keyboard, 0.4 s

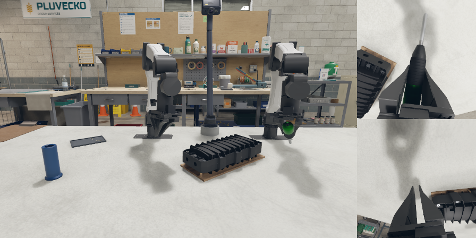R -77 214 694, -5 99 -12, 83 10 54, 13. L 414 208 697, 5 100 2, 82 -3 -57, 35. Camera 312, 0 22 98, 100 0 0

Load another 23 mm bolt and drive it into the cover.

R> a76 f4 w37 i9 e1 j1 L> a53 r54 s46 k15 e2 j14 x10
